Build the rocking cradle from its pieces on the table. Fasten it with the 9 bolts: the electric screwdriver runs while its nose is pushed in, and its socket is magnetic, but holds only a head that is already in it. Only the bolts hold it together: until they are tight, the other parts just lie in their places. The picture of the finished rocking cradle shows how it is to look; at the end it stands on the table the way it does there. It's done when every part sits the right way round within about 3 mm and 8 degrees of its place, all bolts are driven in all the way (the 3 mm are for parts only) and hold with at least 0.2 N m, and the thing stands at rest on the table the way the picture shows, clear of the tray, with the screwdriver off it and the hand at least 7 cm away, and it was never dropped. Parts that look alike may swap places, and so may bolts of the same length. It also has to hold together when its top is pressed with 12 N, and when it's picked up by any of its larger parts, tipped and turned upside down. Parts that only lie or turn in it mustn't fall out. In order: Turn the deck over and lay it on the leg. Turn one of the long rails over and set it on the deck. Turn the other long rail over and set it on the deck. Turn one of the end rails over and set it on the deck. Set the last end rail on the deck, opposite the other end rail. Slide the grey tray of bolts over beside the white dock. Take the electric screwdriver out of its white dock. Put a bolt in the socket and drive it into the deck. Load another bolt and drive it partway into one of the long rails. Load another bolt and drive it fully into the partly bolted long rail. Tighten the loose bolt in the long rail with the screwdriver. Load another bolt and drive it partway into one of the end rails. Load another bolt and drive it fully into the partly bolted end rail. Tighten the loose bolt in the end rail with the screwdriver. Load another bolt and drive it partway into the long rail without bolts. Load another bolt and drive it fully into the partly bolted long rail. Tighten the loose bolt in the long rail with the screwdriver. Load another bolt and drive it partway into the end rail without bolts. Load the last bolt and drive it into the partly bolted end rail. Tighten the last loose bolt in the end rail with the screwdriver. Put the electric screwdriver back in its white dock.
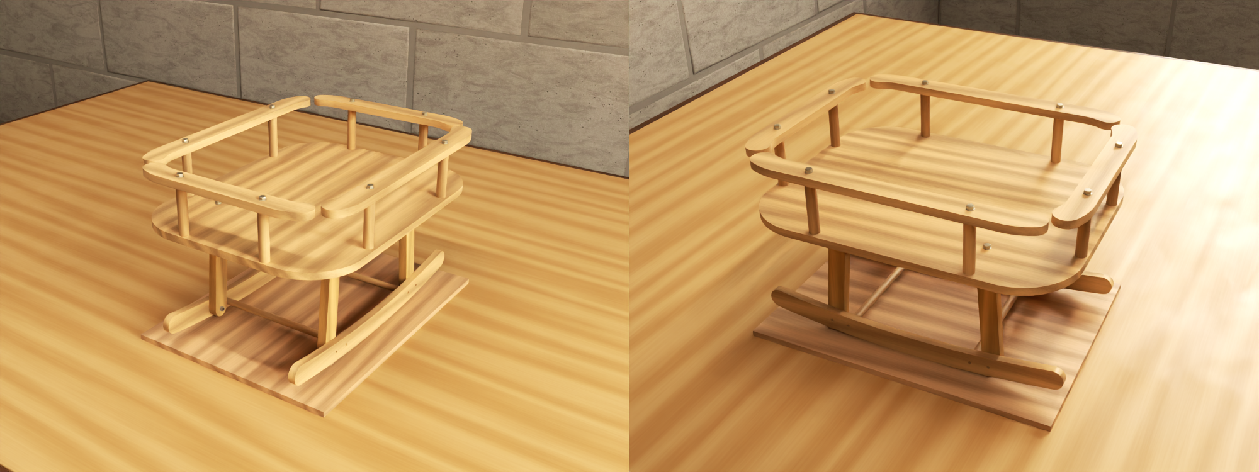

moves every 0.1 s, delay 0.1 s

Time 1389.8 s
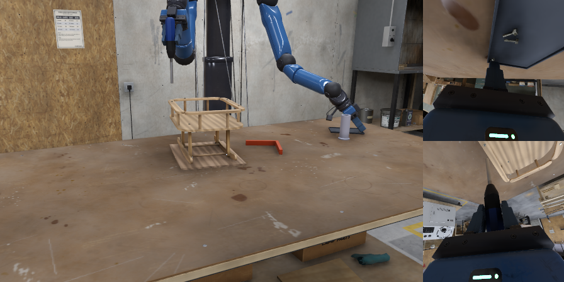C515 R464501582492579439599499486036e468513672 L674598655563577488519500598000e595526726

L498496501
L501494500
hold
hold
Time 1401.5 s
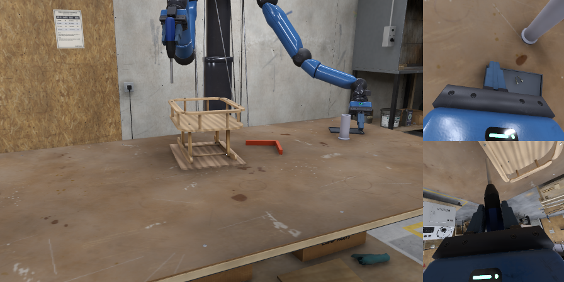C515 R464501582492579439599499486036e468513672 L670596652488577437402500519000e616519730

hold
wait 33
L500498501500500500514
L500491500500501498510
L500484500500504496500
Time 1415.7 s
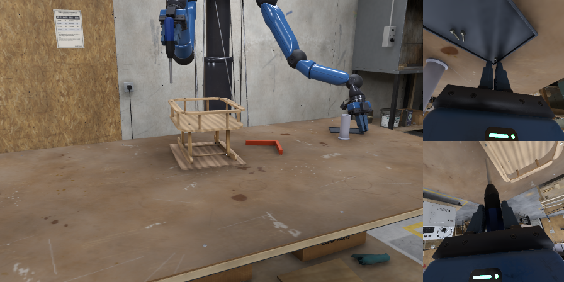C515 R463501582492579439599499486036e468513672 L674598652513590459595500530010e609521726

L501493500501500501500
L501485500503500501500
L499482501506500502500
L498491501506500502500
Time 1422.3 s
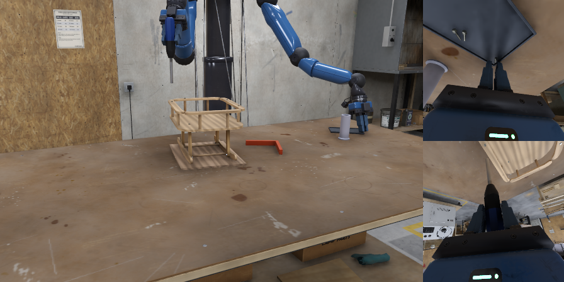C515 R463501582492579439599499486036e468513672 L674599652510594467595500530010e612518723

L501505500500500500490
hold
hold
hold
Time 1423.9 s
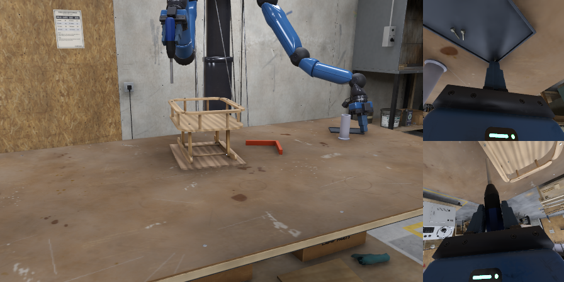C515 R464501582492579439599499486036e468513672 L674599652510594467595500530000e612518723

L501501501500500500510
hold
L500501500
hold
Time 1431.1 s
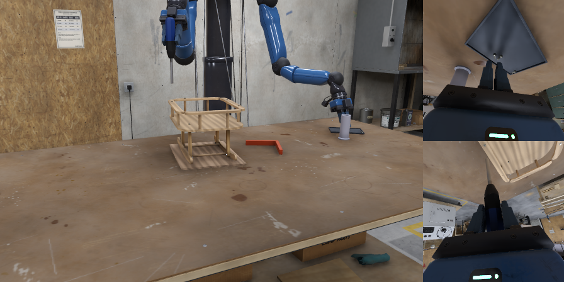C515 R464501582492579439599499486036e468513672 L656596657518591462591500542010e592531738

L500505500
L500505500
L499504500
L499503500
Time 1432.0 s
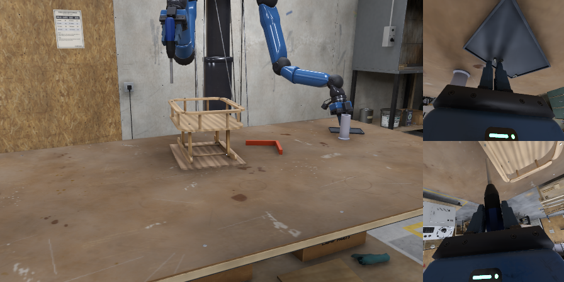C515 R463501582492579439599499486036e468513672 L656599656518591462591500542010e592531737

hold
hold
hold
L500503501
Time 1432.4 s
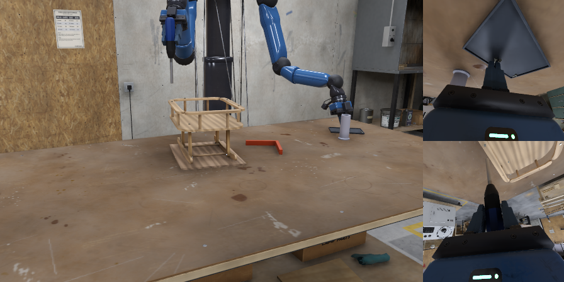C515 R463501582492579439599499486036e468513672 L656599656518590461591499541002e592531737

hold
hold
hold
hold
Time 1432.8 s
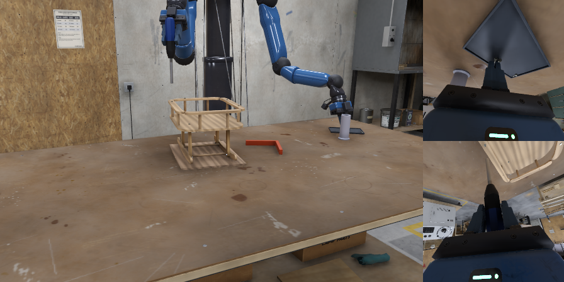C515 R463501582492579439599499486036e468513672 L656599656518590461591499541002e592531737

hold
hold
hold
hold
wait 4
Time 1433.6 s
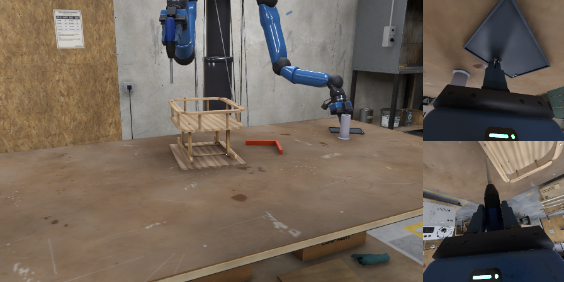C515 R463501582492579439599499486036e468513672 L656599656518590461591499541002e592531737

hold
hold
hold
hold
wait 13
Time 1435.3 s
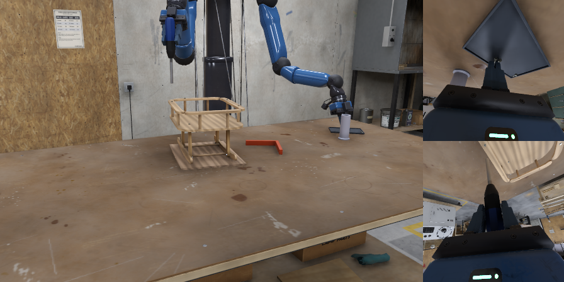C515 R463501582492579439599499486036e468513672 L656599656518590461591499541002e592531737

hold
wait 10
R508499499500497500500 L500498501
R520500498501493501500 L499490502
R532502496501488501500 L499480500500499502500
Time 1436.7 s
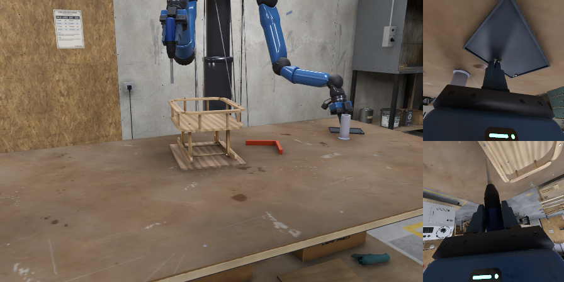C515 R466501582494579439599500489036e470513672 L655598657518591462591500542002e592531738

R541505495501484501500 L497472497499498503500
R548506497501482501500 L486467497498495508500
R553506501501481501500 L470466499497491515500
R554507503501481500500 L460472499496488519500
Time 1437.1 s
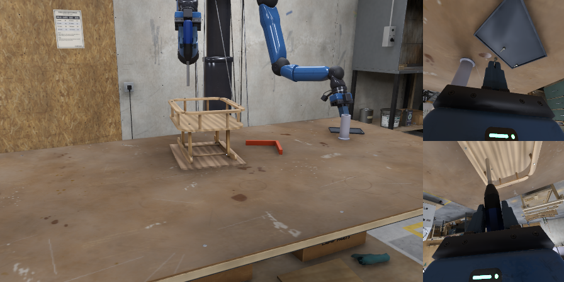C515 R485504580507580441599502514036e476513672 L651585656512591461588509547002e590532739

R554509504501481500500 L456481497497486522500
R553510505501481500500 L456488495499486524500
R552509505500481500500 L456492495500486525500
R551507506500481500500 L458495493501486525500
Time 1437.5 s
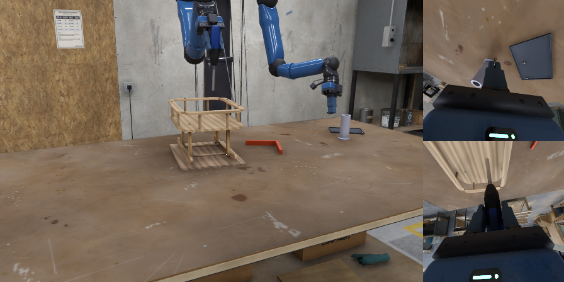C515 R506508582522581446592502539036e481512672 L634578654494591458571533562002e587533741

R552505509500482500500 L460497490503487525500
R552504514500482500500 L461499486505488525500
R551505519500482499500 L463502482506488525500
R549506522500482499500 L465503477508488524500
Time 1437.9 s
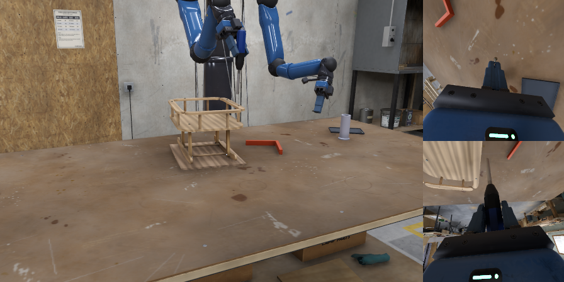C515 R530511586536582455577502564036e488511673 L616576649470586458540551576002e587532739

R548508524500482499500 L468502473509489524500
R548509523500483498500 L471503469510489523500
R548509522499483498500 L472504465511488522500
R547508523499483498500 L472503464513487521500
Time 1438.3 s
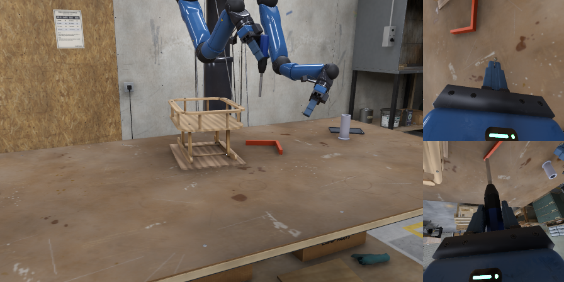C515 R555516597549581468554501584036e497511677 L600578635445575462503547588002e593526724

R543508525500483498500 L473502464514487520500
R537510525500485498500 L472499466515487520500
R530514522500488498500 L471497470516487519500
R519516516500492498500 L471493476516488516500
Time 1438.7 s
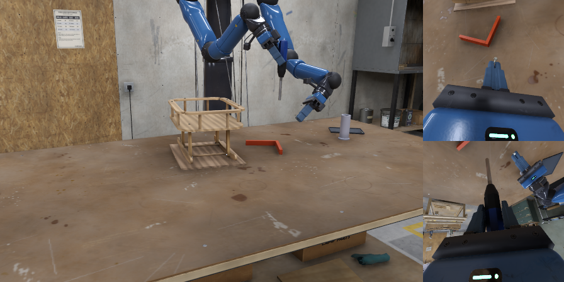C515 R573521607558579481532500595036e502511680 L588578619431563466474522594002e596516707

R508514508499496499500 L474488483515489514500
R501509504 L480486490511492510500
L489485496506496505500
L495489500503499502500
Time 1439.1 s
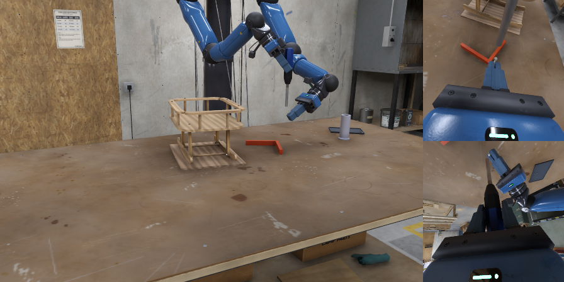C515 R577527611559579484527500596036e502513682 L578573612424557467459498591002e595513702

L499495501
R500498501 L500498500
hold
hold
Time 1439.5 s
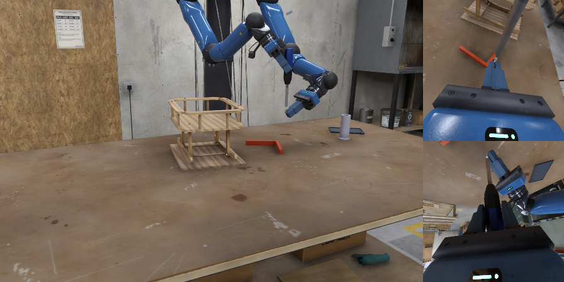C515 R577527611559579483527500596036e502513682 L577571612424556468458496591002e595513703

hold
hold
L500500500
hold
hold
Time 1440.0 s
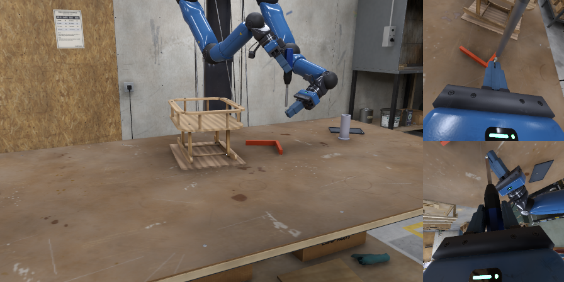C515 R577527611559579483527500596036e502513682 L577571612424556468458496591002e595512702

hold
hold
hold
hold
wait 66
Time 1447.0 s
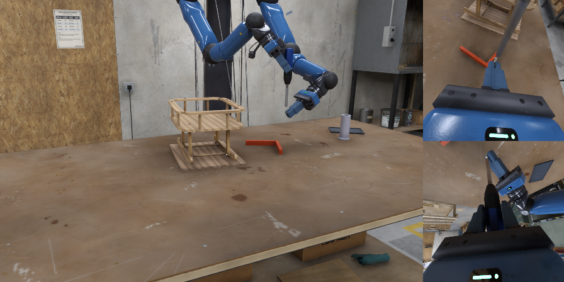C515 R577527611559579483527500596036e502513682 L577571612424556468458496591002e595512702

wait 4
L499499501
L499497502499500500500
L499495502499499499500
L499494502
L498495502
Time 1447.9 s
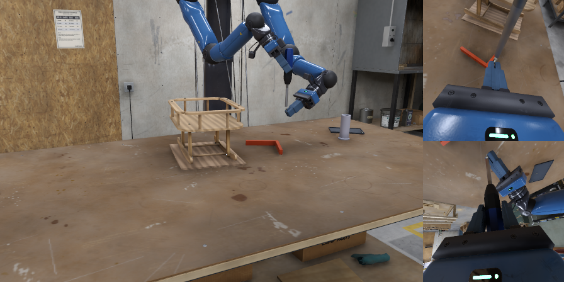C515 R577527611559579483527500596036e502513682 L577570613425557467457497590002e594515705

L498496501
L499497500499499500500
L500498500
hold
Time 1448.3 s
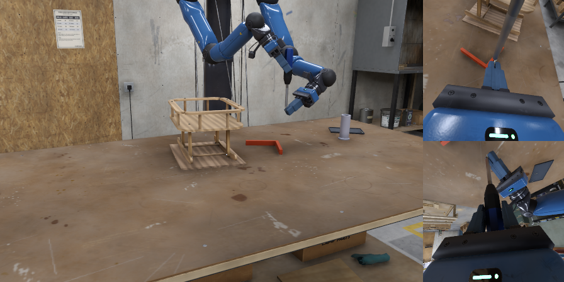C515 R577527611559579483527500596036e502513682 L577569613425557465457498590002e593516706

L500498501
hold
L500498501
hold
L500498500
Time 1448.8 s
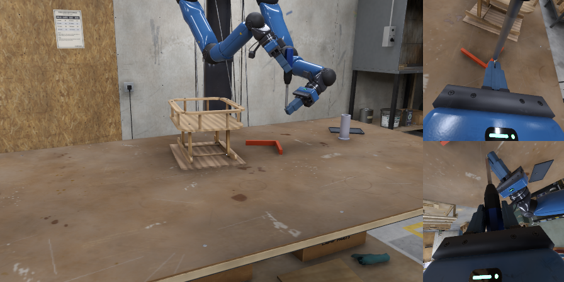C515 R577527611559579483527500596036e502513682 L577568613425557465457498590002e593516706

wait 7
L500498501500500501500
hold
L500498500
hold
hold
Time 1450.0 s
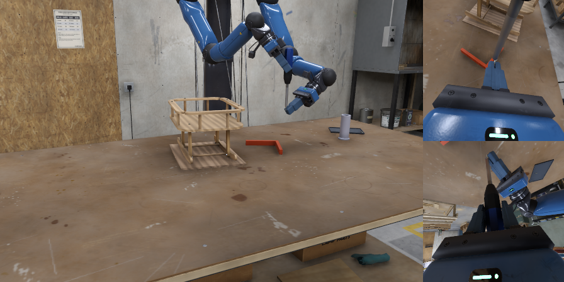C515 R577527611560579483527500596036e502513682 L577568613425557466457497590002e593516706

hold
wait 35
L500500500499500504500
L500501499498500507500
hold
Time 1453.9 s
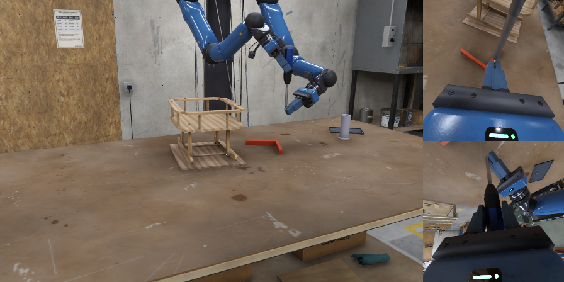C515 R577527611559579483527500596036e501513682 L577569612422552465457496590002e594514704

L500501500
L500500501
hold
hold
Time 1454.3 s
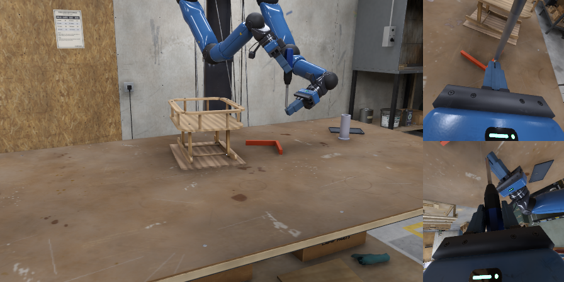C515 R577527611559579483527500596036e502513682 L577569612422551465457496590002e595514704

hold
L500499500
hold
L500498500
L499497501
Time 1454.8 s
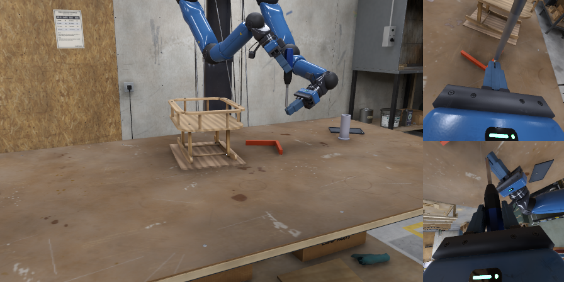C515 R577527611559579483527500596036e502513682 L577569612422551465457496590002e595514704

L499497501
L500497501
hold
hold
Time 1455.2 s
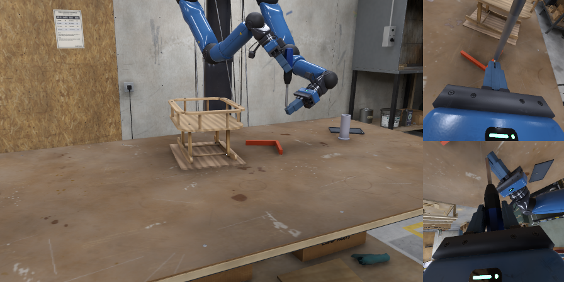C515 R577527611560579483527500596036e502513682 L577568612422552465457496590002e594514705

hold
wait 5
L500498500499500501500
hold
hold
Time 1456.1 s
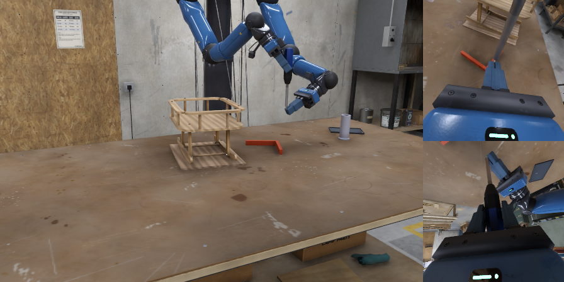C515 R577527611560578483527500596036e502513682 L577568612422551465457496590002e595514704

R500500501501500500500 L500498501
hold
hold
hold
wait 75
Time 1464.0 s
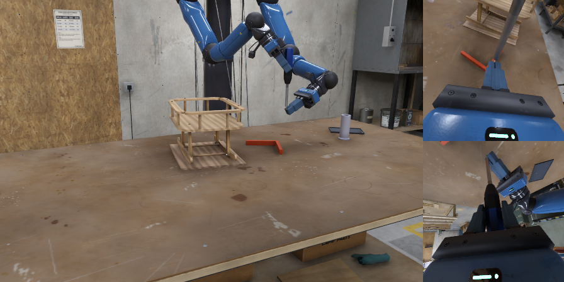C515 R577527611560579483527500596036e502513682 L577568612422551465457496590002e594514705

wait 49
L500498500500501500500
L500498500500504500500
L500498500500505501500
L500497500499505501500
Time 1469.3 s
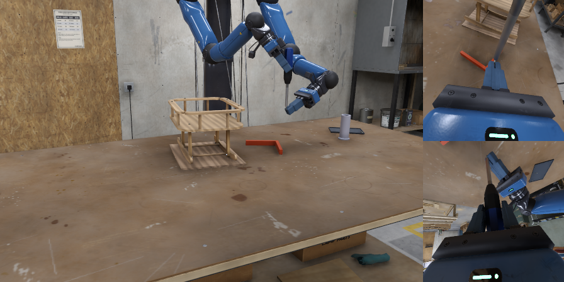C515 R577527611560579483527500596036e502513682 L577568612421552467459496591002e595513703

L500497500499505500500
hold
hold
hold
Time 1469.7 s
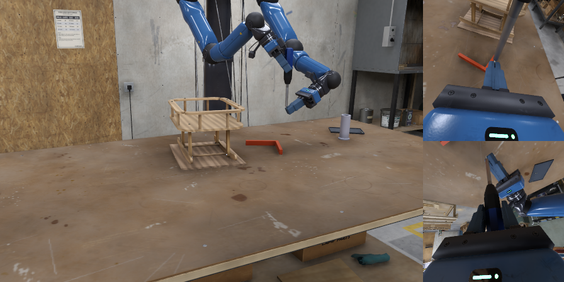C515 R577527611560579484527500596036e502513682 L577568612419552472465497594000e597508698

hold
hold
hold
hold
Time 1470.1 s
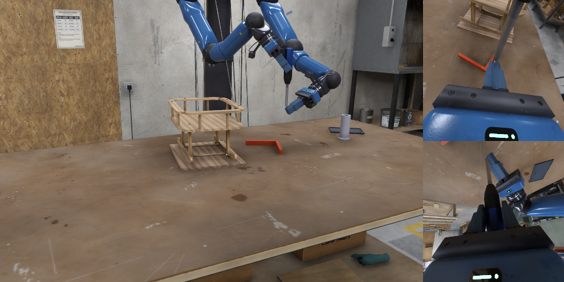C515 R577527611560578483527500596036e501513682 L577568612419552472465497594000e597508698

hold
hold
hold
hold
